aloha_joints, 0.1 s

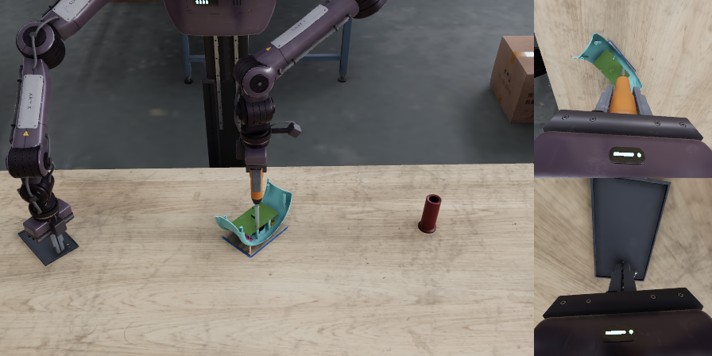R joints 57 44 -91 46 -56 -1 39, 504 -423 15, 0 0 -100, -80 59 0, 2. L joints 101 20 -122 93 -61 9 73, 483 87 215, 0 0 -100, 100 0 0, 35. Torso joints 848. Base. Camera 1564 95 1176, -75 1 -66, 2 100 0
[1.766, 0.348, -2.133, 1.631, -1.063, 0.152, 1.272, 0.31, 0.989, 0.761, -1.587, 0.808, -0.976, -0.018, 0.680, 0.02, 0.848, 0.000, 0.000, 0.000]

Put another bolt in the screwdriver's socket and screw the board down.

[1.764, 0.346, -2.132, 1.631, -1.063, 0.151, 1.274, 0.00, 0.988, 0.760, -1.587, 0.805, -0.975, -0.017, 0.680, 0.00, 0.848, 0.000, 0.000, 0.000]
